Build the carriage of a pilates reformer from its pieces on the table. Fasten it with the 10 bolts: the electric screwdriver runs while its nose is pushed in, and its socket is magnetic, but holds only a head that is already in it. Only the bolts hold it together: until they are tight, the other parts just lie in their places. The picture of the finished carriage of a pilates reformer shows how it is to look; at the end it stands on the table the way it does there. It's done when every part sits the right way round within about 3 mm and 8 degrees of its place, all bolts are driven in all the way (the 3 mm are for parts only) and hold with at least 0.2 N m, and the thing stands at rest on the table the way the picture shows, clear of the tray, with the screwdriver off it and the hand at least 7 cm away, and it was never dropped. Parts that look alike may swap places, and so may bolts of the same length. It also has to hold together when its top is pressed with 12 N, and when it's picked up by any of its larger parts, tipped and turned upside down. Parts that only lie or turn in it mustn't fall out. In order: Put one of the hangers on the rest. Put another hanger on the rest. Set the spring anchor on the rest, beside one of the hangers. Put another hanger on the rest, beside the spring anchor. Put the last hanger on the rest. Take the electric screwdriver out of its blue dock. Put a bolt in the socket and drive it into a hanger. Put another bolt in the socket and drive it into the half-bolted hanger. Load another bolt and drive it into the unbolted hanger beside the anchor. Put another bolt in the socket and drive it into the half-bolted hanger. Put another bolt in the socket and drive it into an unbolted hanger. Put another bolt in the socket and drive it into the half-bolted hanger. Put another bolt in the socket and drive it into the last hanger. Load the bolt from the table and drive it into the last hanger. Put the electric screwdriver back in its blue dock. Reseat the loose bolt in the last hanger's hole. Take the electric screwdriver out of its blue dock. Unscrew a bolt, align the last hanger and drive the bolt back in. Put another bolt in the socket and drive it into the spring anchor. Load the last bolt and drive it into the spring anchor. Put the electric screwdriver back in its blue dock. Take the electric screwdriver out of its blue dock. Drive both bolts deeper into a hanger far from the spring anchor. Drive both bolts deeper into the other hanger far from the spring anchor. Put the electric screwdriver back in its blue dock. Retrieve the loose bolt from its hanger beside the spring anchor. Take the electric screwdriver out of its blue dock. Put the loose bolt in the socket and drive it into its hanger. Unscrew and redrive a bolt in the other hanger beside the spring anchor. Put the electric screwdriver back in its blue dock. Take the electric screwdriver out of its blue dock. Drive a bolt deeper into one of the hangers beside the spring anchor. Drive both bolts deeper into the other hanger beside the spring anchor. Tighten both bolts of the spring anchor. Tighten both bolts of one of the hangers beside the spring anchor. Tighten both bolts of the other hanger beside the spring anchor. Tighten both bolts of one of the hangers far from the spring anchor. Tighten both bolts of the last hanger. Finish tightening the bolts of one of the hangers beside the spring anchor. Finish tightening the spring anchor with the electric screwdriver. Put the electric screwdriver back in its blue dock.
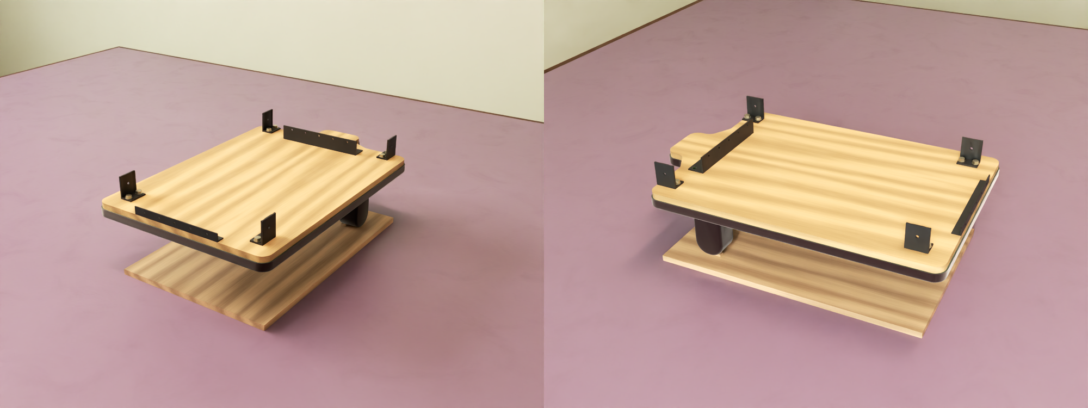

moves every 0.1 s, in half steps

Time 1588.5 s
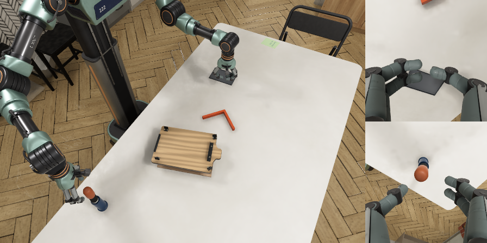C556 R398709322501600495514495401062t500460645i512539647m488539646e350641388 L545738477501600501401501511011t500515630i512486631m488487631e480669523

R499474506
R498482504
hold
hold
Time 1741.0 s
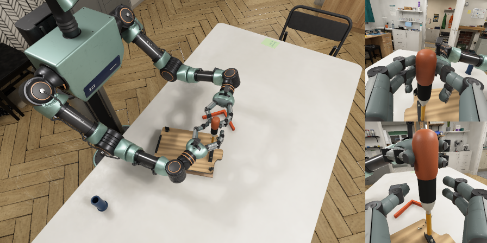C556 R523714382565500576576502435056t500463646i512536647m488536647e413717373 L525701383465505407406497535027t500522645i512478646m488478646e476714474

R505504496 L508506497
R499500498500502500500
hold
hold
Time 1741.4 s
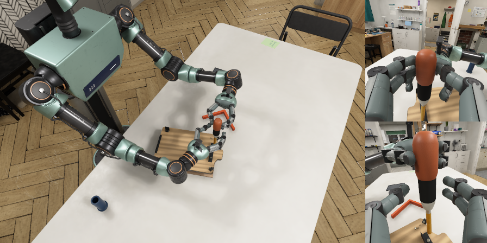C556 R524715381566500575575502434056t500463646i512536647m488536647e414717373 L526702383464506407407498536027t500522645i512478646m488478646e477713473

hold
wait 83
R494494499 L497494502
R491492494 L497492502
R484486489 L495486504
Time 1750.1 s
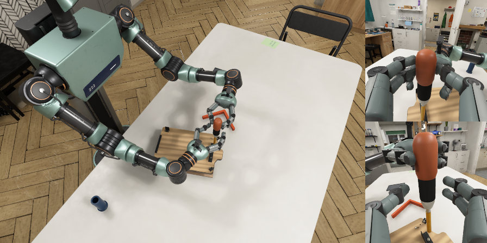C556 R523714381566500575575502434056t500463646i512536647m488536647e414717373 L526701383464506407407498535027t500522645i512478646m488478646e477713473

R480478483 L494480502
R473470477 L496472501
R471466474 L497468500
R474470475 L496468501
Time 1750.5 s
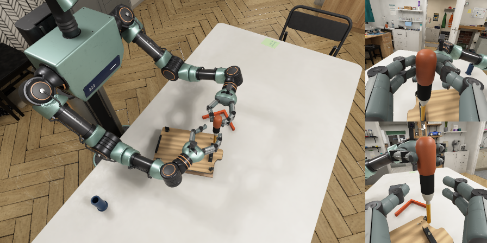C556 R519709376567500575575502433056t500463646i512536647m488536647e411718370 L526696383464506407407498535027t500522645i512478646m488478646e478712473

R477472475 L496472501
R481478481 L497478502498500501500
R486484488 L498484501
R492490493
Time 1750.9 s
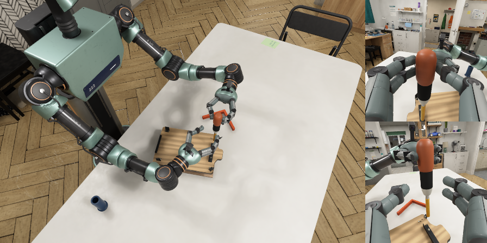C556 R516705372566500575575502434056t500463646i512536647m488536647e409719367 L526693383464505407407497535027t500522645i512478646m488478646e478711473

hold
L497496502
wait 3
R496498501
hold
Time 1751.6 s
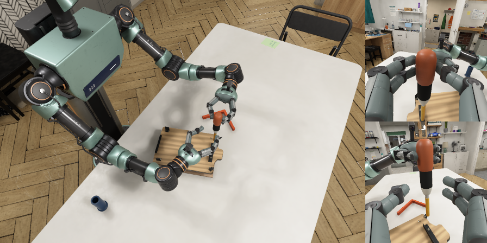C556 R516705372566500575575502434056t500463646i512536647m488536647e409719367 L526693383464505407407497535027t500522645i512478646m488478646e478711473

hold
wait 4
B500498500
B500492500
B499482500
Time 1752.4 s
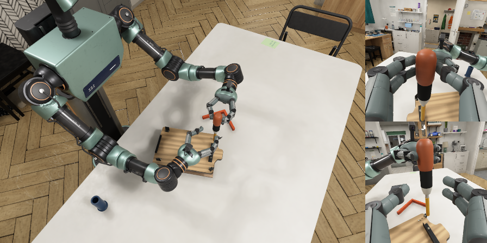C556 R515705371566501575575502434056t500463646i512536647m488536647e408719366 L525693382464505407407497535027t500522645i512478646m488478646e478711472

B499471500
B499460500
B499451500
B498444500
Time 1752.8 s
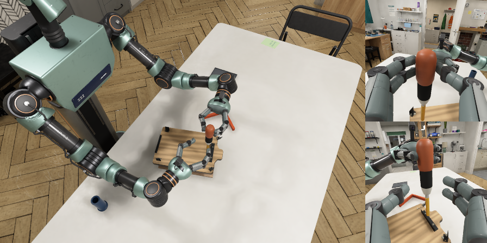C556 R506705355566500575575502434056t500463646i512536647m488536647e400719353 L516693367464505407407497535027t500522645i512478646m488478646e470711459

B498439500
B498433500
B498430500
B498426499
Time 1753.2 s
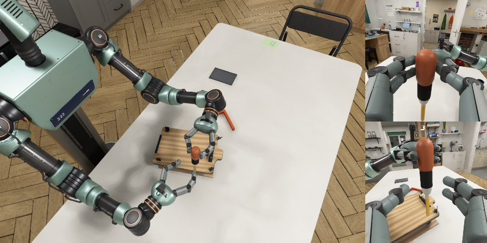C556 R491705332566500575575502434056t500463646i512536647m488536647e386719330 L502693344464505407407497535027t500522645i512478646m488478646e456711436

B498429499
B498431499
B498432500
B498438500
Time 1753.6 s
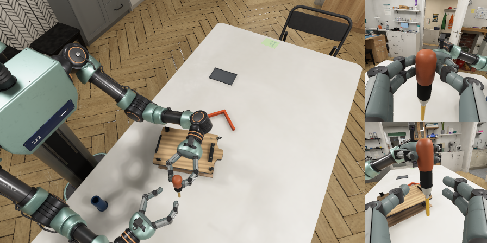C556 R476705307567500575575502433056t500463646i512536647m488536647e371719305 L486693319464505407407497536027t500522645i512478646m488478646e441711412

B498444500
B498453500
L499498506500500500500 B498462500
B499471500
